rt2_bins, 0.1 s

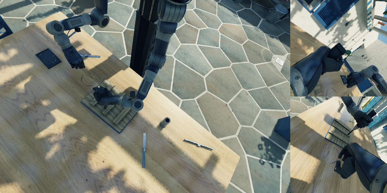R 402 -113 94, 0 0 -100, 11 99 0, 1, tips 18 35 106, 18 60 108, 6 43 74, -10 40 66, -21 39 60. L 472 115 199, -9 -99 6, -99 8 -14, 0, tips 36 -63 103, 20 -36 71, 5 -34 71, -9 -30 66, -21 -29 65. Base. Camera 665 458 907, -42 -15 -89, -63 76 17

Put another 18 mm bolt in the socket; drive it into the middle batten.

0 128 128 128 128 128 128 250 128 128 128 128 128 128 128 128 128 128 128 128 128 128 128 128 128 128 128 128 128 255 128 128 128 128 128 128 128 128 128 128 128 128 128 128 128 128 128 128
